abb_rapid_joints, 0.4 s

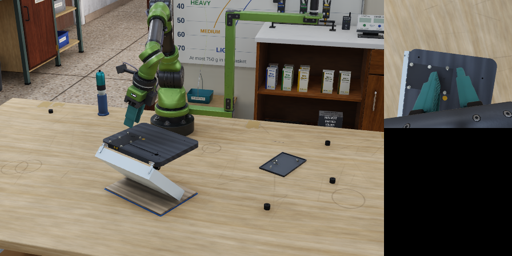R joints -5 23 8 84 -51 96 -94, 434 10 217, -5 -34 -94, -99 14 0, 30. Camera 1824 575 840, -88 -24 -40, -26 97 -1
MoveAbsJ [-5.1,23.4,7.6,84.4,-51.2,96.2,-93.6], vmax, fine, tool0;
g_MoveTo 30.1;

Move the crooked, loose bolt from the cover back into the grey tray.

MoveAbsJ [-3.6,22.6,8.0,87.4,-50.3,91.7,-95.1], vmax, fine, tool0;
g_MoveTo 13.1;
